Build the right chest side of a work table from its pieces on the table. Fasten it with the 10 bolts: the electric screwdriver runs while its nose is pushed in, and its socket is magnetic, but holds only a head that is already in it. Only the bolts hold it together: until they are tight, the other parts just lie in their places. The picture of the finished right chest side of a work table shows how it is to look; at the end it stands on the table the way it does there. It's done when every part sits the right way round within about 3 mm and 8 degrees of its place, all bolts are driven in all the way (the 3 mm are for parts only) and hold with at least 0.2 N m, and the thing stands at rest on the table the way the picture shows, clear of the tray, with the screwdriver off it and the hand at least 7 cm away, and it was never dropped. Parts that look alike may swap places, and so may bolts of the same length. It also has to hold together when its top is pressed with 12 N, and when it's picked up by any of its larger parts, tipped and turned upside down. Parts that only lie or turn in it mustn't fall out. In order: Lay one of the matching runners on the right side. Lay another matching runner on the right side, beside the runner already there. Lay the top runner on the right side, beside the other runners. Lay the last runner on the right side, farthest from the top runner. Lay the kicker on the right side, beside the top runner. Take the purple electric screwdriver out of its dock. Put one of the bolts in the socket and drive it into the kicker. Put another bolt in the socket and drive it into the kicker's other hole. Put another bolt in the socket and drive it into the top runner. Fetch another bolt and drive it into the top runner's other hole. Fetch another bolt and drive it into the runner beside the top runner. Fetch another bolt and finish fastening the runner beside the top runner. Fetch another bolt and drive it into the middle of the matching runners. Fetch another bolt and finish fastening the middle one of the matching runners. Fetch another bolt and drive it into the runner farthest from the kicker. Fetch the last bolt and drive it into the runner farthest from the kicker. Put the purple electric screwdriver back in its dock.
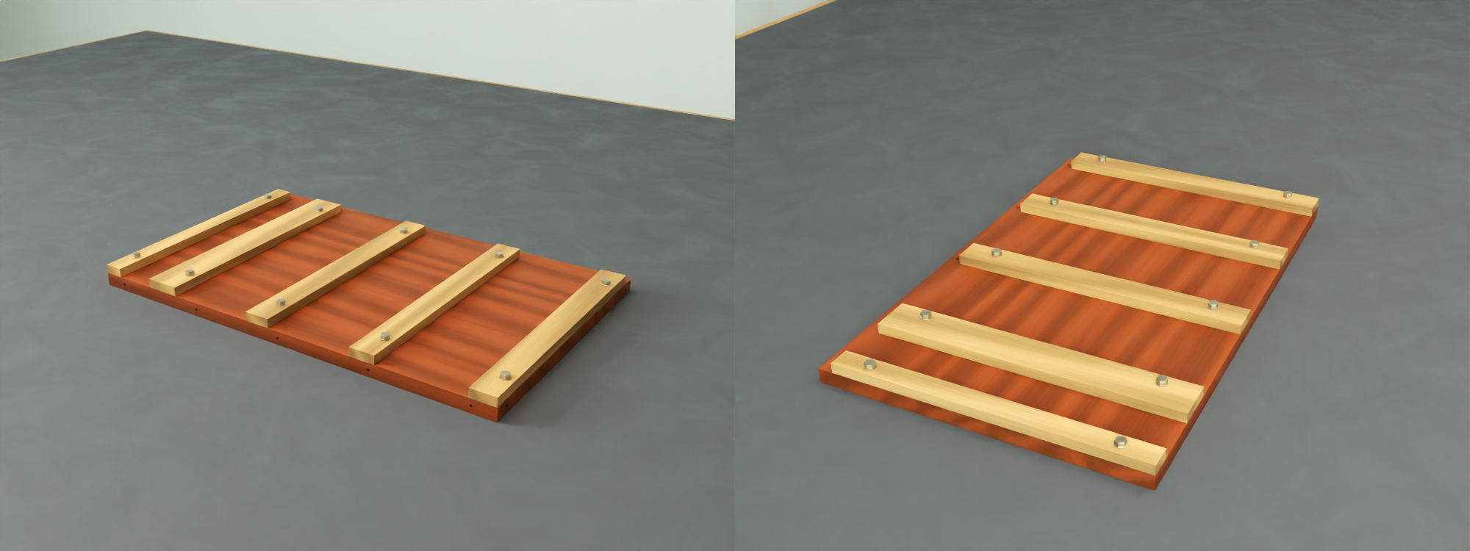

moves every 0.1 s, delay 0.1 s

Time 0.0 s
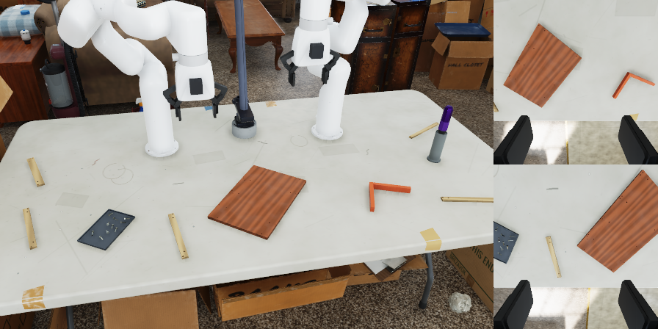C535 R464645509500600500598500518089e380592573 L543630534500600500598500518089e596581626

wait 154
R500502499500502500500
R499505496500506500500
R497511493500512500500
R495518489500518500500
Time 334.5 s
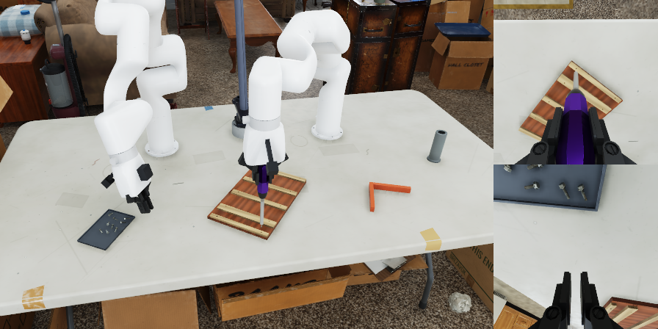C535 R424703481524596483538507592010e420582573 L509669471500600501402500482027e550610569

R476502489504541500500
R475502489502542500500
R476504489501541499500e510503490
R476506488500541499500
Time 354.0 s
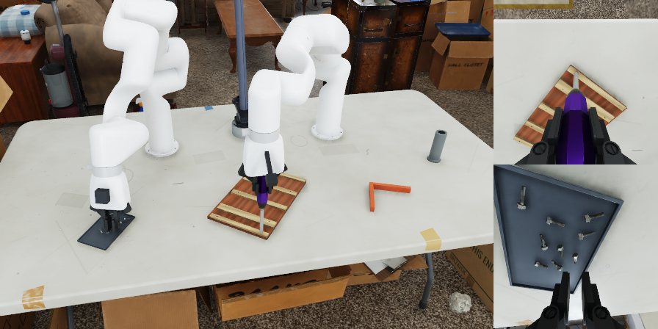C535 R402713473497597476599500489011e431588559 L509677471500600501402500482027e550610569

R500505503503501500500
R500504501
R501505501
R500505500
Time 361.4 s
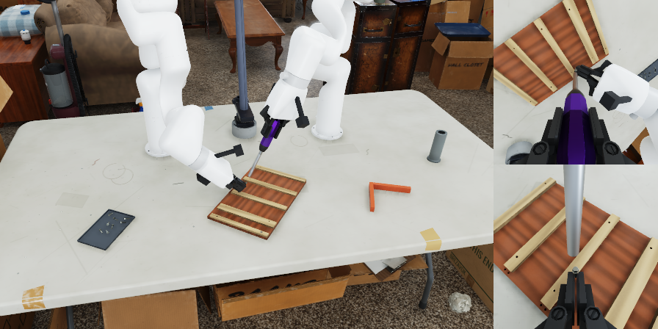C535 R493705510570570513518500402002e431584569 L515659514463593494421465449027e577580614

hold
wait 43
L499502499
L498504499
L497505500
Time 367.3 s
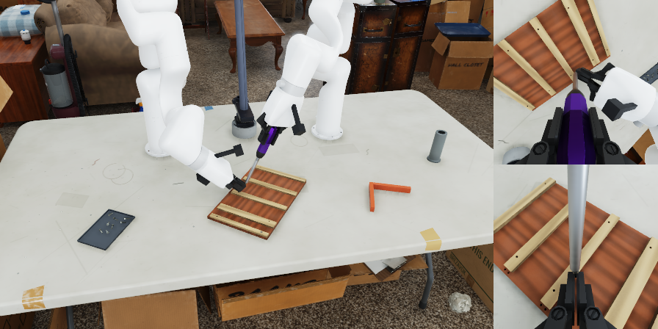C535 R493705510570570513518500402002e431584569 L513665513463593494421465449027e576580611

L500501499
R500499500 L500499500
hold
hold
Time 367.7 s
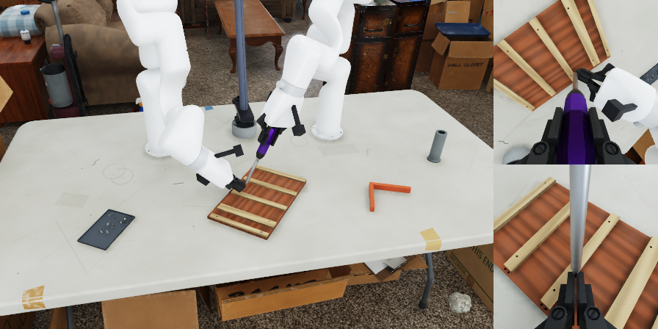C535 R493705510570570513518500402002e431584569 L513665513463593494421465449027e576580611

L500500500
hold
R500500500
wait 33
L500500500498504500500
L498500500495512499500
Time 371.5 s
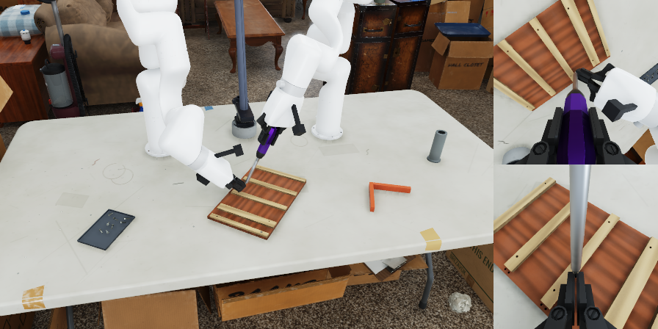C535 R493705510570570513518500402002e431584569 L513665513463593494421465449027e576580611

L498500500493517499500
L498500500493518499500
L499500500493518499500
L500500500493518499500
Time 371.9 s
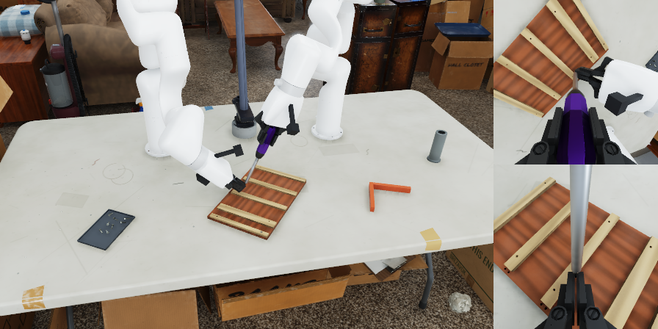C535 R493705510570570513518500402002e431584569 L513665513463593494411463474027e575580611

L500500500493518499500
L500500500493517499500
L500500500493518499500
L500500500493517499500
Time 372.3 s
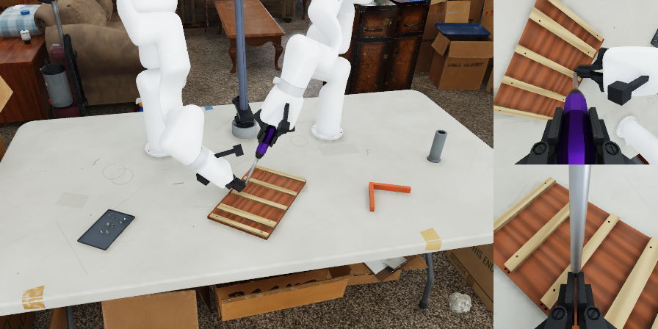C535 R493705510570570513518500402002e431584569 L513665513463593494407463499027e575580611

L500500500494513499500
L500499500
hold
L500499499500500500500
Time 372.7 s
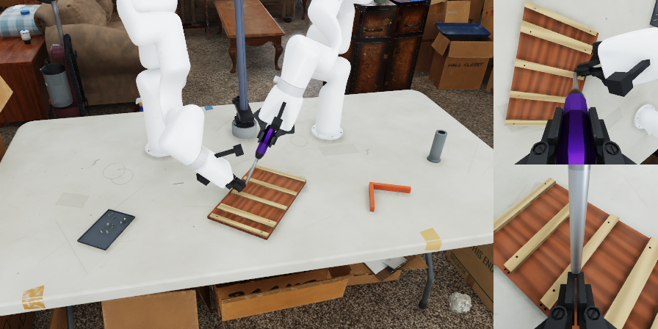C535 R493705510570570513518500402002e431584569 L513665513463593494408465519027e576580611

hold
hold
hold
L500499500
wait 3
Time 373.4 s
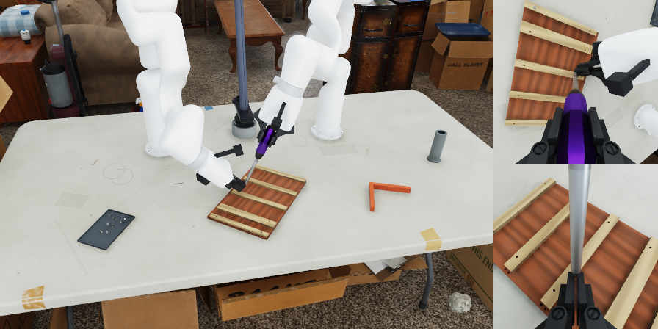C535 R493705510570570513518500402002e431584569 L512665513463593494408465519027e575580611

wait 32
R500501500500500500514
R500501500500500500504
hold
hold
hold
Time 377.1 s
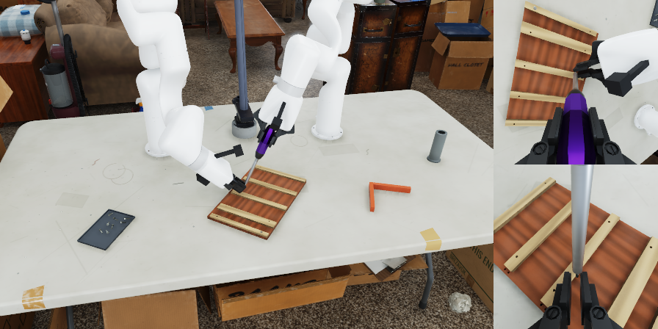C535 R493705510570570513518500402010e431584569 L513665513463593494408465519027e575580611

hold
R500499500
R497496499
R491492498501501501500
R483488495506508503500 L499496498
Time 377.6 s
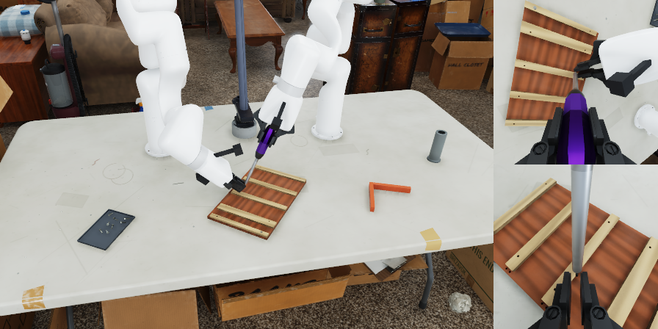C535 R492704510570570513518500402010e431584569 L512665513463593494408465519027e575580611

R478485494514517506500 L497492495501498499500
R474488493520525509500 L485491487503495495500
R473492492523531511500 L469496478505492491500
R473495491524534512500 L456501472506490488500
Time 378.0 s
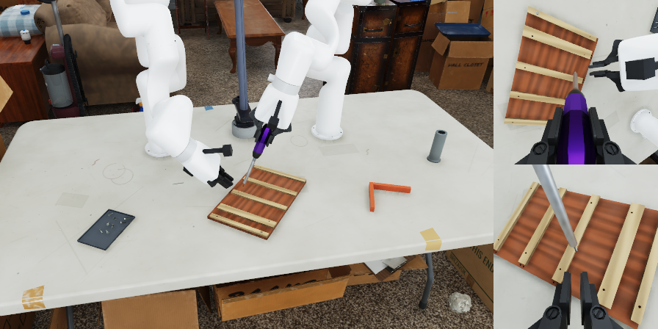C535 R482699507566574510488523403010e425582575 L508662509468595495406469513027e574581608

R471497489523536511500 L451501467505487487500
R472499490522536510500 L451502468504487487500
R472500490522537509500 L452504469503487487500
R473501490520537508500 L461506475502489489500
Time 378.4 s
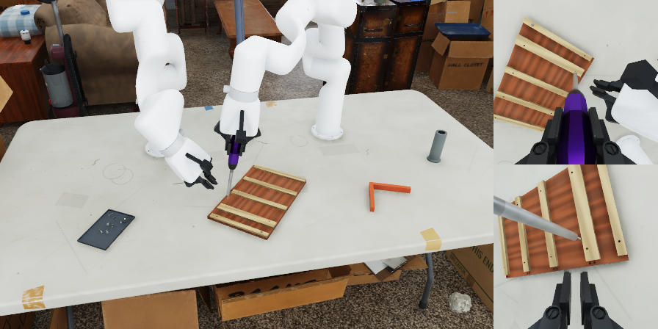C535 R470698503557582503438546437010e421580580 L488664496488599499401488493027e557592587

R472502490519537508500 L471505481501492492500
R472502488518539507500 L481505487500495495500
R472502488518540506500 L489506493499497498500
R473503489517540506500 L495504496499499499500
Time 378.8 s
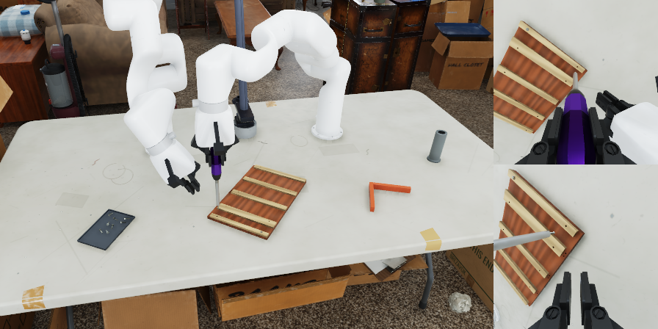C535 R457699499549587497413548496010e419580581 L477668489500600501402500482027e542611573

R473503488515540505500 L498502498
R473503489514540504500 L499503500500500500500
R471503489513542504500
R472502489512542503500 L500498500
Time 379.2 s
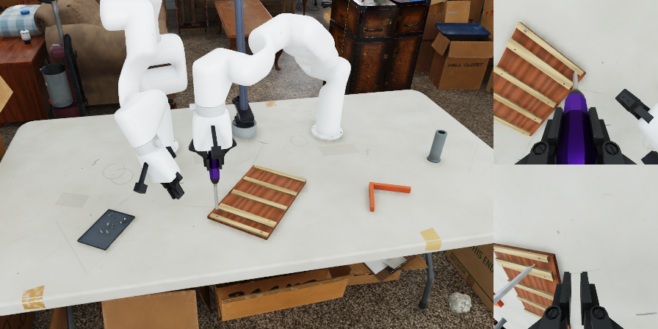C535 R444700493537592490431535563010e418580581 L476669488500600500402500482027e540614572

R472502489511542502500
R472502488509543501500
R473502488508542500500
R473503489507542499500
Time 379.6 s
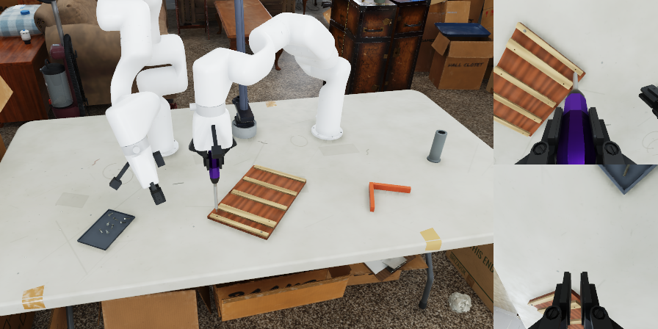C535 R433700489528594484476523594010e417580581 L476669488500600500402500482027e541613572

R472503488506543499500
R472504489505544498500
R472503489504543497500
R474504489503543496500
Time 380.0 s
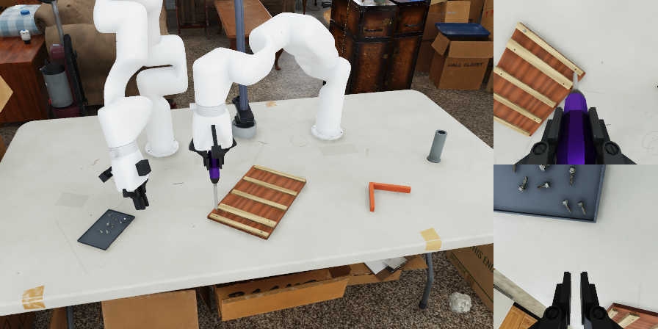C535 R421702484518596477539514591010e418581578 L476669488500600500402500482027e541613572

R474504488501543496500
R474505490500543495500
R473505490499543494500 L500499500
R474507490498540494500
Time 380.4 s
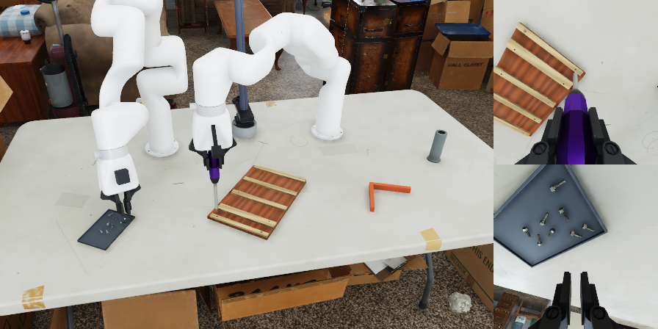C535 R408704479507595470591507541010e418582573 L476669488500600500402500482027e541613572

R477508491497535495500
R483509493498526496500
R488510495498517497500
R493510497499510498500
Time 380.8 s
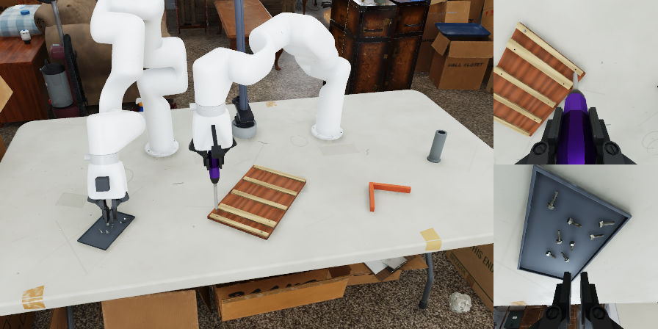C535 R400708475500594465600501501010e420584566 L476669488500600500402500482027e541613572

R498509499499505499500
R500505499499503500500
hold
hold
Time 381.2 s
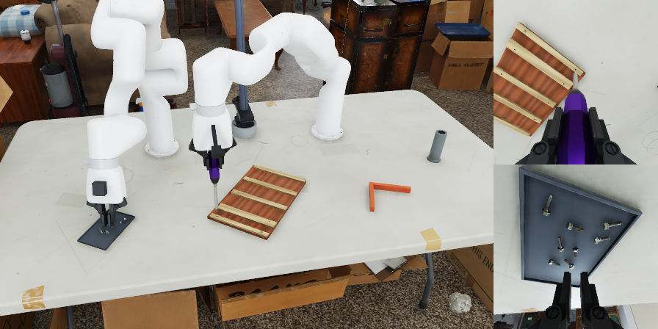C535 R399710475499593464600500495010e420585563 L476669488500600500402500482027e541613572

hold
hold
hold
hold
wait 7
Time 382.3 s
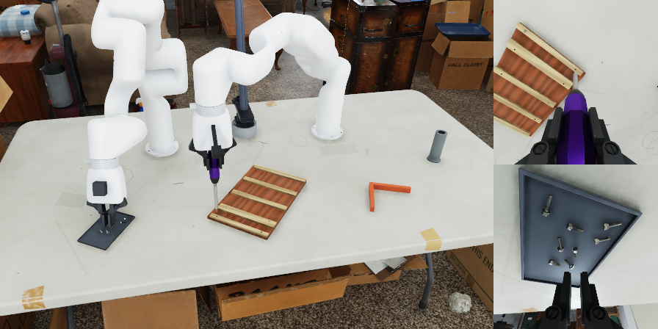C535 R399710475499593464600500496010e421585563 L476669488500600500402500482027e541613572

hold
hold
hold
hold
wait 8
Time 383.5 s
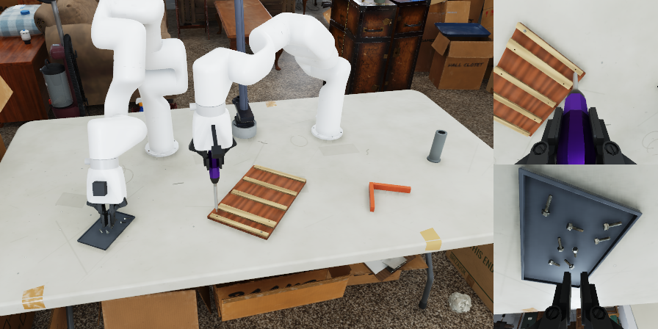C535 R399710475499593464600500496010e421585563 L476669488500600500402500482027e541613572

hold
hold
hold
hold
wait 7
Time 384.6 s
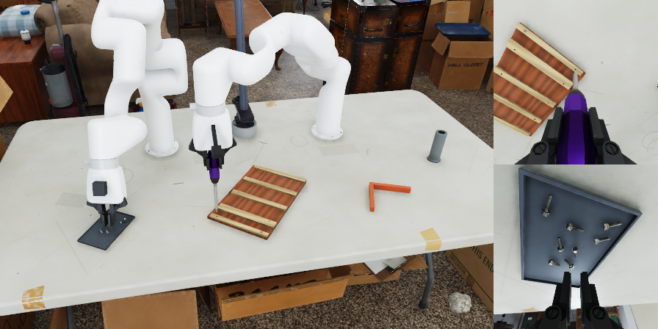C535 R399710475499593464600500496010e421585563 L476669488500600500402500482027e541613572

hold
hold
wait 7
L500500500
L500501500
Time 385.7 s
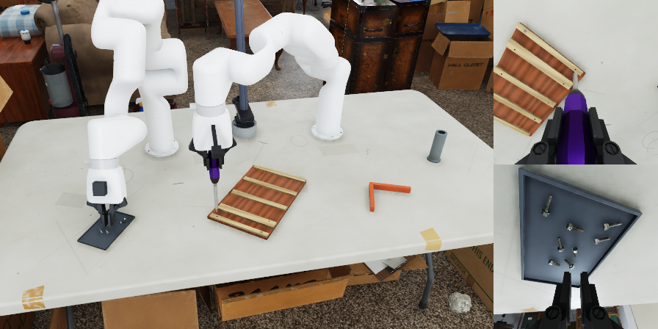C535 R399710475499593464600500496010e421585563 L476669488500600500402500482027e541613572

L500503499
L500504499
L500505500
L500504500
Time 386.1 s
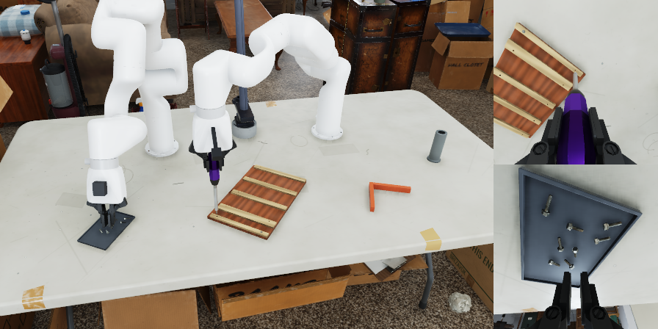C535 R399710475499593464600500496010e421585563 L476671488500600500402500481027e540613572

L500502500
L500501500
L501501500
L501502500
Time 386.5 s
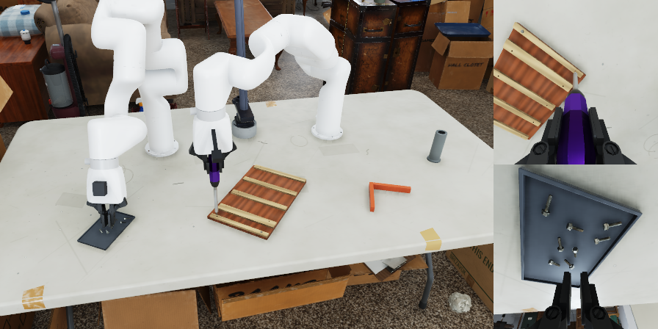C535 R399710475499593464600500496010e421585563 L476672488500600500402500482027e541613572

hold
L500501500
L500501499
L500501499
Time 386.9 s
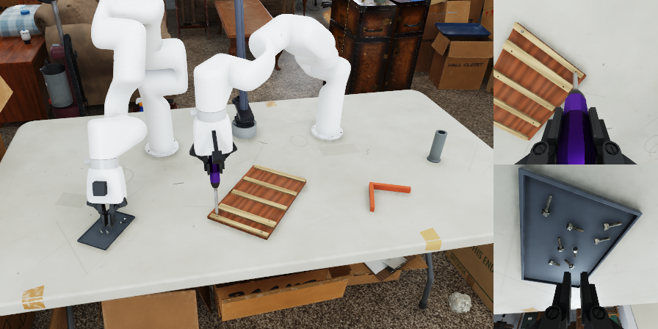C535 R399710475499593464600500496010e421585563 L476673488500600500402500482027e541613572

L500501499
L500499500
hold
hold
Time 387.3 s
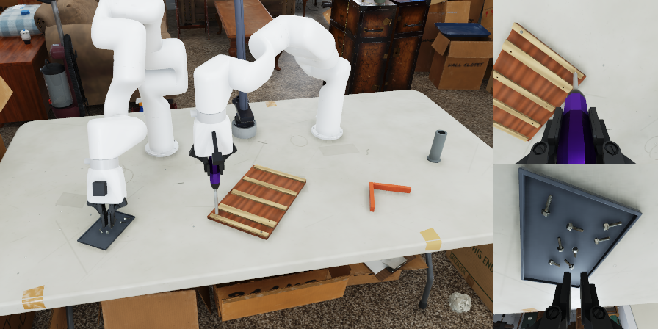C535 R399710475499593464600500496010e421585563 L476673488500600500402500481027e541613572

hold
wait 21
L500500500
L499500500
L499501500
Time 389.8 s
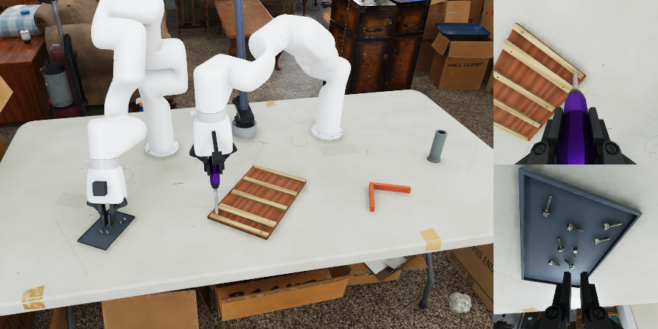C535 R399710475499593464600500496010e421585563 L476673488500600500402500482027e541613572

hold
L499501500
hold
L499501501
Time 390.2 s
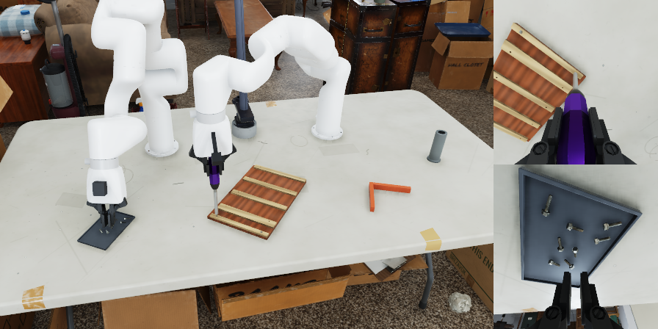C535 R399710475499593464600500496010e421585563 L476674488500600500402500482027e540614572

hold
L500500500
L501500500
hold
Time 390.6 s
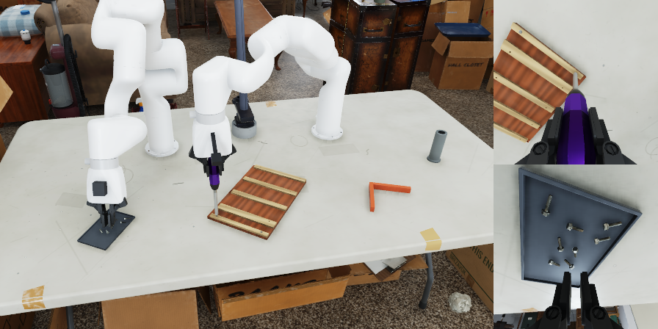C535 R399710475499593464600500496010e421585563 L476674488501600500402501482027e540613572

hold
hold
hold
hold
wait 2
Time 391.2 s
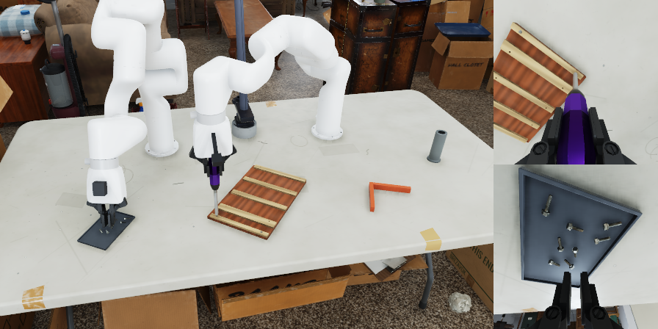C535 R399710475499593464600500496010e421585563 L476675488500600500402500482027e541613573

hold
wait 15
L500501500
L500504500
L500505500
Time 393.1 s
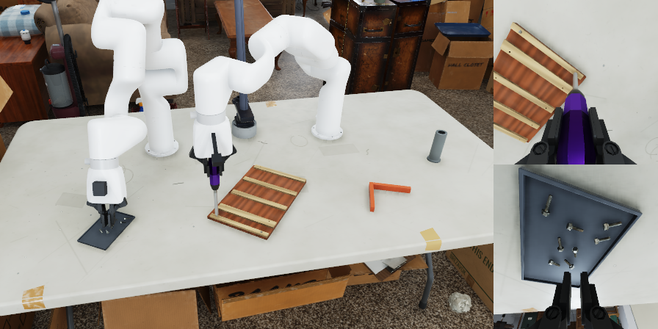C535 R399710475499593464600500496010e421585563 L476675488500600500402500482027e541613572

L500505500
L500507500
hold
L500506500
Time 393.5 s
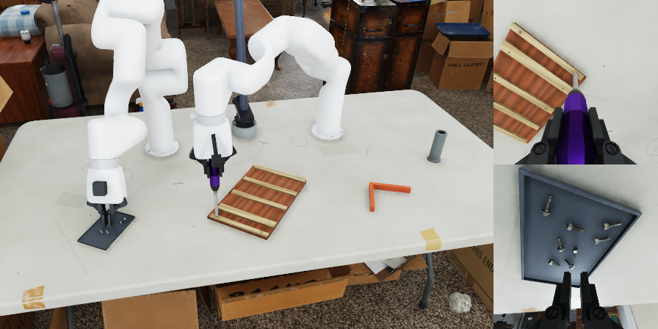C535 R399710475499593464600500496010e421585563 L476676488500600500402500482027e540613572

L500507500
hold
hold
hold
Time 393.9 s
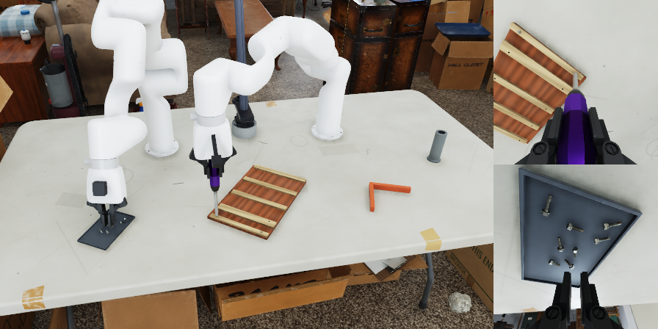C535 R399710475499593464600500496010e421585563 L476676488501600500402501482027e540614572

hold
hold
hold
hold
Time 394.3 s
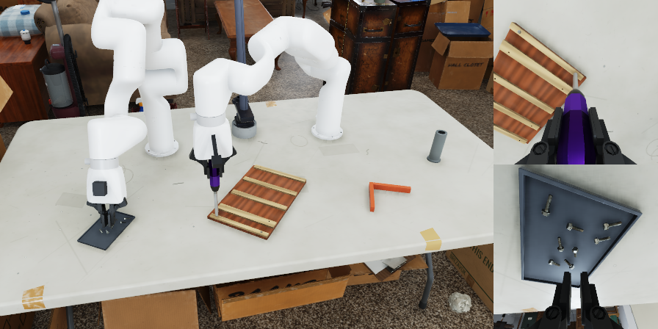C535 R399710475499593464600500496010e421585563 L476676488501600500402501482027e540614572

L500507501
hold
hold
hold
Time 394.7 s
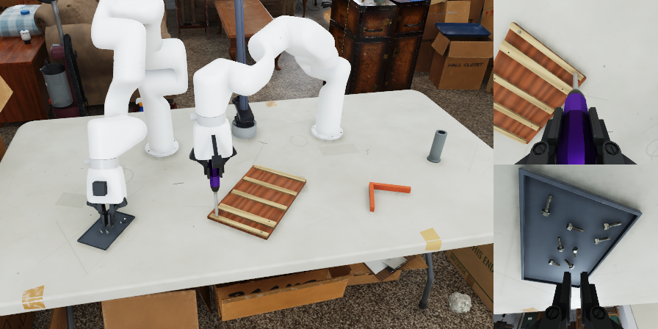C535 R399710475499593464600500496010e421585563 L476676488500600500402500481027e540613572

L500507500
hold
hold
hold
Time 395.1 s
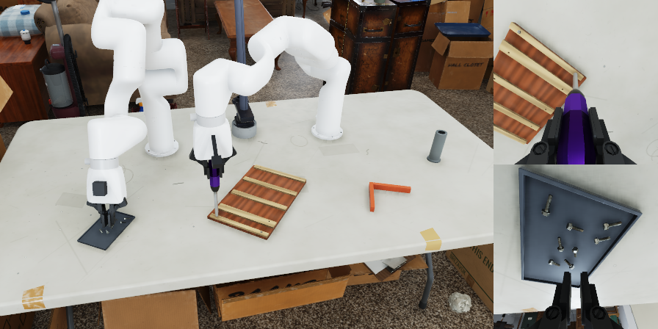C535 R399710475499593464600500496010e421585563 L476676488501600500402501482027e540613572

hold
L500507500
hold
hold
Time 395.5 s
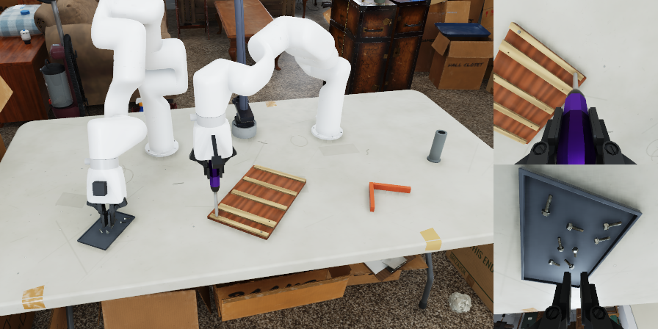C535 R399710475499593464600500496010e421585563 L476676488501600500402501482027e540614572

hold
hold
L500507501
hold
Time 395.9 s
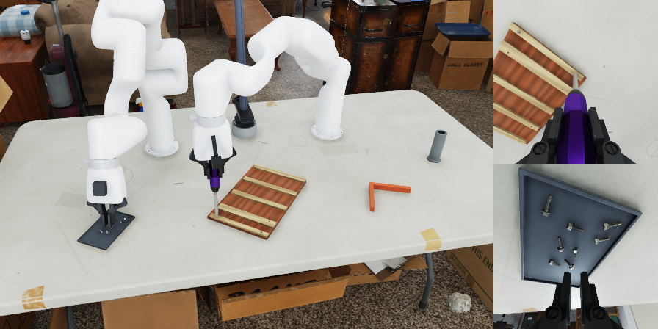C535 R399710475499593464600500496010e421585563 L476676488501600500402500481027e540613572

hold
L500507500
hold
hold
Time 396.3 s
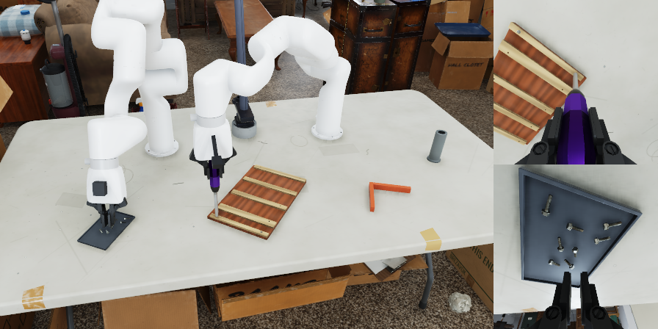C535 R399710475499593464600500496010e421585563 L476677488501600500402500482027e540613572

hold
hold
L500507500
hold
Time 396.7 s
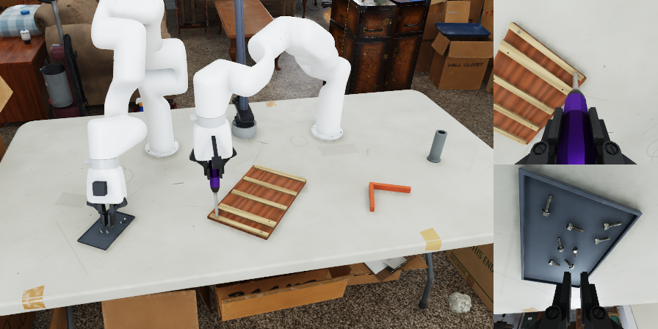C535 R399710475499593464600500496010e421585563 L476677488500600500402500481027e540613572

hold
hold
hold
L500507500
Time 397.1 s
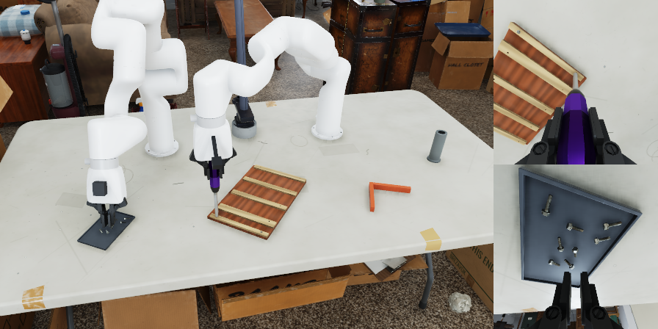C535 R399710475499593464600500496010e421585563 L476677488500600500402500481027e540613572

hold
hold
hold
hold
